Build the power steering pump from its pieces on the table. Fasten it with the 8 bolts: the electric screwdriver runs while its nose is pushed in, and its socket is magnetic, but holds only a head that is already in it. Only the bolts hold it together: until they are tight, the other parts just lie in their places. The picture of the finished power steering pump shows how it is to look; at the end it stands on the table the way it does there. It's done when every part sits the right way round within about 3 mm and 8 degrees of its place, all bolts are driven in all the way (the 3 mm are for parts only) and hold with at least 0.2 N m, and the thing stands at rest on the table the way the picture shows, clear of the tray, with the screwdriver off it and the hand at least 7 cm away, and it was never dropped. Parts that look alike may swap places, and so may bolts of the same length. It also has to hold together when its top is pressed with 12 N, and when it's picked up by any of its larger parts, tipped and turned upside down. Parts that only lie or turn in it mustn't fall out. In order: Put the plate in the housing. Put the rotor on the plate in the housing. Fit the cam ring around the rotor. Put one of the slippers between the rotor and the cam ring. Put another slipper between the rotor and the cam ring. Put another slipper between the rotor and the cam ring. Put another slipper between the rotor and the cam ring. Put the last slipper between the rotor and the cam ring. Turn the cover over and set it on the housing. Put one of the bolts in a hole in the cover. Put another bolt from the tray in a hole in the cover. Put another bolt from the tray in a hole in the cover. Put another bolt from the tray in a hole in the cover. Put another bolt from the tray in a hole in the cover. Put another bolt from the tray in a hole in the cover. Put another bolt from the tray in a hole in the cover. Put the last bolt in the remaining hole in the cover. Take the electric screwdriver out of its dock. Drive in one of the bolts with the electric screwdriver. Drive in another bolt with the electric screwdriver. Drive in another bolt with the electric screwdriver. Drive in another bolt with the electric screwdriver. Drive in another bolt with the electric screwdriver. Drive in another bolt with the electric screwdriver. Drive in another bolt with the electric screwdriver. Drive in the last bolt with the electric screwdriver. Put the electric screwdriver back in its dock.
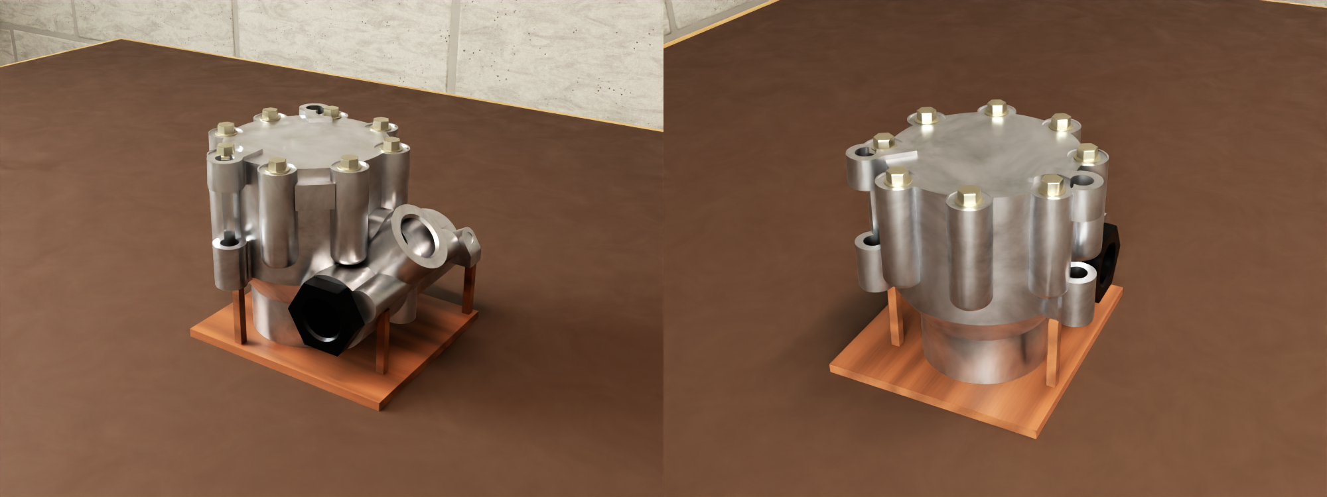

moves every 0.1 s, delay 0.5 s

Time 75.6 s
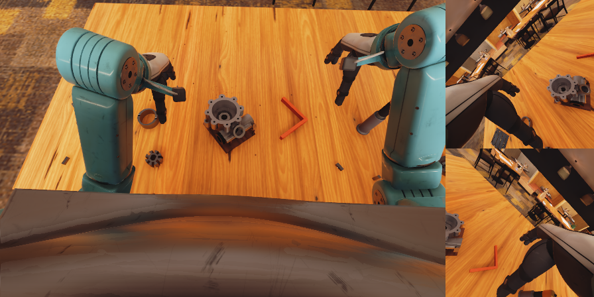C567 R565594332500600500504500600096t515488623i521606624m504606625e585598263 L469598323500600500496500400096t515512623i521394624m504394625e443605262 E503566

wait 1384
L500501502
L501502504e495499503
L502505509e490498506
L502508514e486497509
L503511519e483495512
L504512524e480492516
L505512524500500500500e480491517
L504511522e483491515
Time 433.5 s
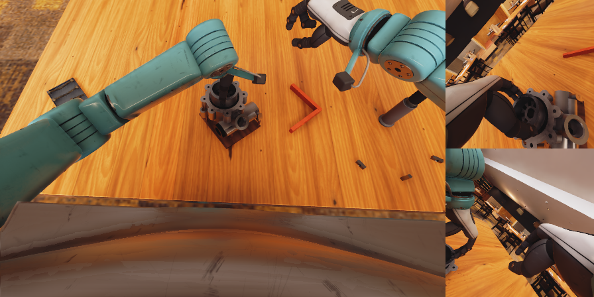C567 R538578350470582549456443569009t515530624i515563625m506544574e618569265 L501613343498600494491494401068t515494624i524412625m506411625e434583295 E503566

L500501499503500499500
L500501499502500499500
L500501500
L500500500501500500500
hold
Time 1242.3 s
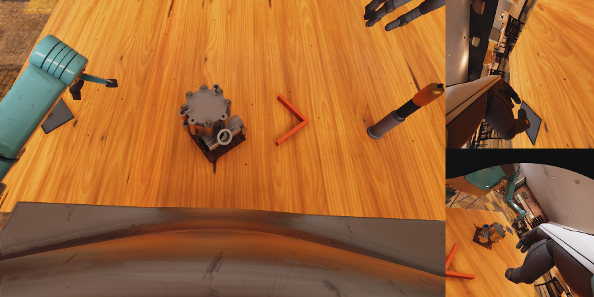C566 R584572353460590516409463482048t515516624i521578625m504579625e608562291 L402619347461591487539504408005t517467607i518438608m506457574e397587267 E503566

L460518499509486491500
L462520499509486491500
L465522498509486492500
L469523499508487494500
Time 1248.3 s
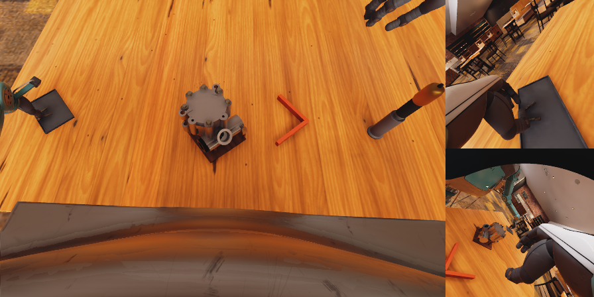C566 R584572353460590516409463482048t515516624i521578625m504579625e608562291 L356646348505600508586500449005t517467607i518438608m506457574e395588261 E503566

L501506499t500501500
L501506499500500500500
Lt500502501
hold
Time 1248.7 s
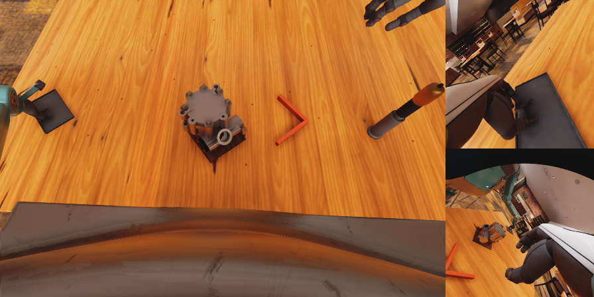C566 R584572353460590516409463482048t515516624i521578625m504579625e608562291 L356649348505600509587500450005t517467606i518438608m506457574e397589262 E503566

Lt500503502
hold
hold
hold
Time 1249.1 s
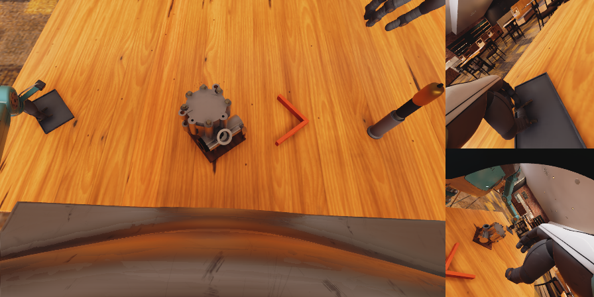C566 R584572353460590516409463482048t515516624i521578625m504579625e608562291 L356649348505599509587500450004t518466605i518438608m506457574e397589263 E503566

hold
L501505498t499496501i500505500
L501503498
Li500505500
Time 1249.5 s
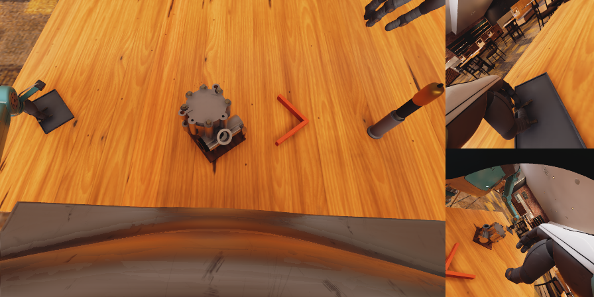C566 R584572353460590516409463482048t515516624i521578625m504579625e608562291 L355649348505599509587500450005t518467606i518438608m506457574e397589263 E503566

Li501505500
Lt500499500i501505500
Li501505500
Lt500502500i500501500
L500502499t499500499i500502498m500500499
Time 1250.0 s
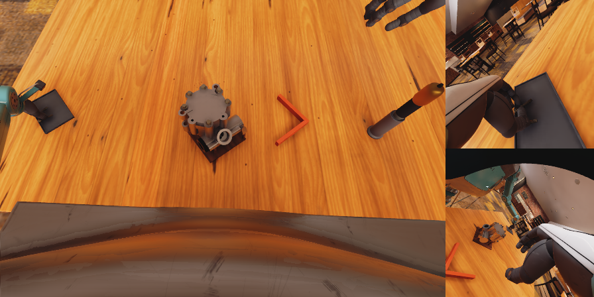C566 R584572353460590516409463482048t515516624i521578625m504579625e608562291 L356649348505599509587500450000t518464606i518442608m506457574e397589263 E503566

Lt499498498i500502498m500500497
Lt500497498i501503498
Lt500497499m500500497
Li500503499m500500497
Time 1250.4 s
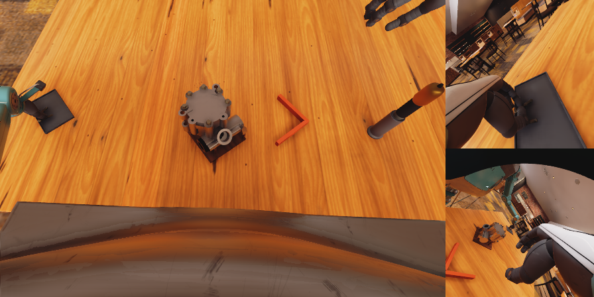C566 R584572353460590516409463482048t515516624i521578625m504579625e608562291 L356650348505599509587500450000t518463607i519446609m506457574e397589262 E503566

Lt500498500m500500497
Lm500500497
Lm500500497
hold
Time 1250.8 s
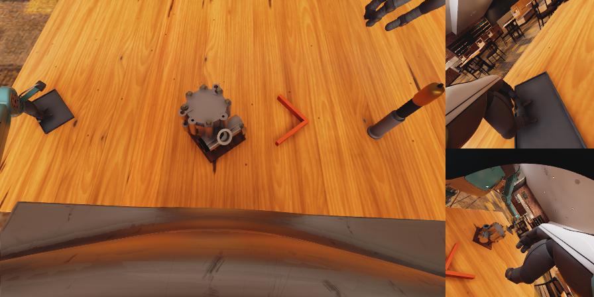C566 R584572353460590516409463482048t515516624i521578625m504579625e608562291 L356650348505599509587500450000t518463605i519447607m506457571e397589262 E503566

Lm500499498
hold
hold
hold
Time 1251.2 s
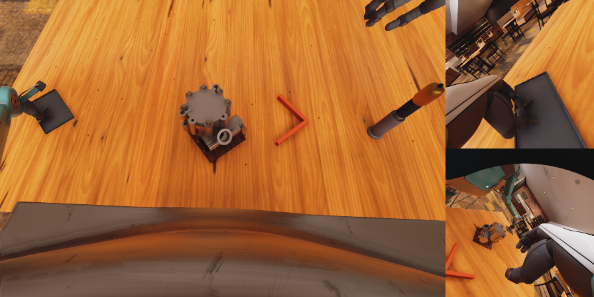C566 R584572353460590516409463482048t515516624i521578625m504579625e608562291 L356650348505599509587500450000t518463606i519447608m506456568e397589262 E503566

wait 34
R496501501 L500500500
R491502501 L500497500
R483503502e501503497 L502492499500502500500
R475505503e503503496 L505486499499504501500t500497499
R466507503 L508481499498507502500
R457509505 L511478500497510502500
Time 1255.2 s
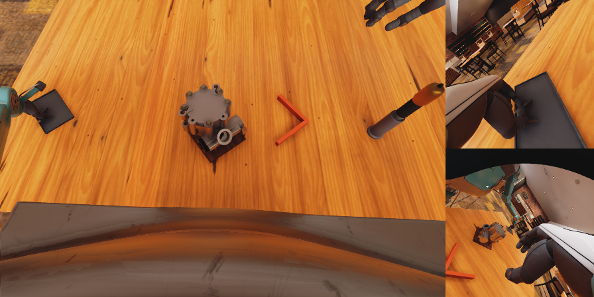C566 R584572353460590516409463482048t515516624i521578625m504579625e608562291 L356650348505599509587500450000t518463606i519447608m506455565e397589262 E503566

R452509506 L516478499496514502500i501503498e487490490
R450510506 L520479498495517503500
R449510506 L523480497495518504500
R448510506e480509507 L526482497495519504500
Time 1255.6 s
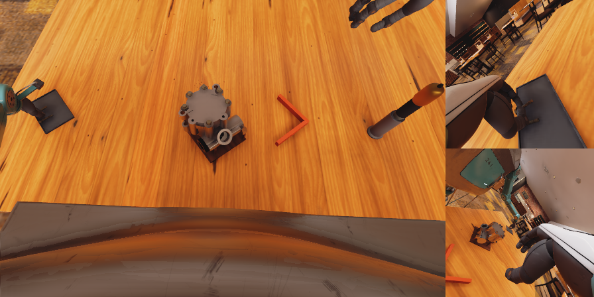C566 R576574354461591516409464482048t515516624i521578625m504579625e608564290 L357646347504600508585501447000t518463606i519447608m506455565e396589261 E503566

R449509505 L527483497496519505500
R450510504 L527483497496519505500
R449511505 L528484497496518505500
R449512506 L529486497497518505500
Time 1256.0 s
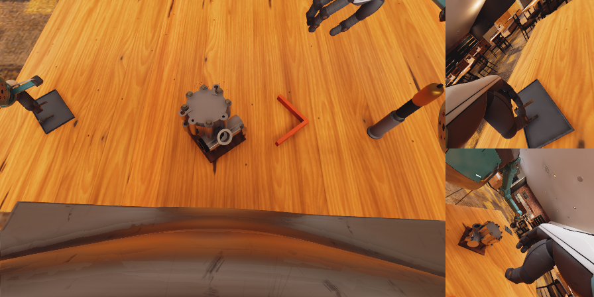C566 R553576356461591516409464482048t515516624i521578625m504579625e598567291 L361634346500600501571501430000t518463606i519447608m506455565e388583256 E503566

R449512506500500500500 L529487497497519505500
R449513505 L530488496497519505500
R450514504 L530488496498518505500
R453515504 L530489496499518506500t501497499
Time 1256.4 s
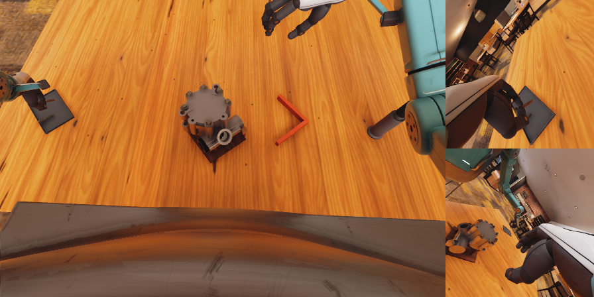C566 R534582358461591516409464482048t515516624i521578625m504579625e592572295 L375629345492600496550501413000t518463606i519447608m506455565e387582253 E503566

R459514504 L530489496499519506500
R466512504 L530489496499519506500
R475509503 L530489496500519506500
R484506502 L530490495500518506500
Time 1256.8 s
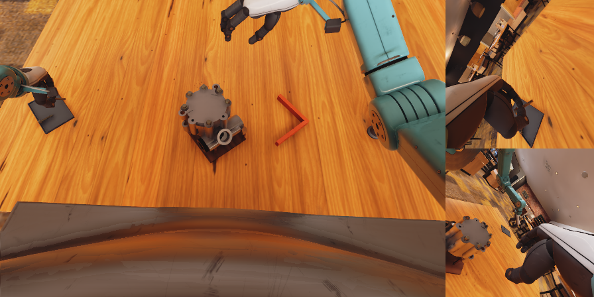C566 R512588361461591515409463482048t515516624i521578625m504579625e579574298 L387624343483598496525500403000t518463606i519447608m506455565e384579251 E503566

R491503501 L530491494500518506500
L530492495501519506500
L530493495502519505500
L530493495502518505500
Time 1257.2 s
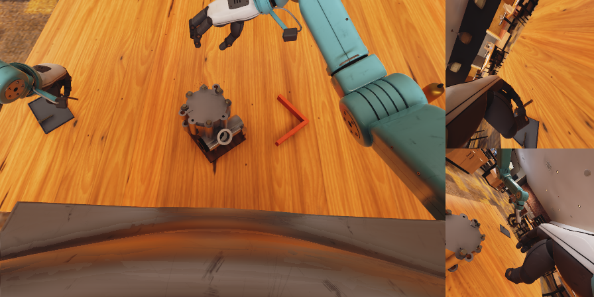C566 R496593362461591515409463482048t515516624i521578625m504579625e567573300 L400619342473596501498500400000t518463606i519447608m506455565e382576251 E503566

L531492495502518506500
L531492495503519506500
L531493495503519505500
L530494495503519504500
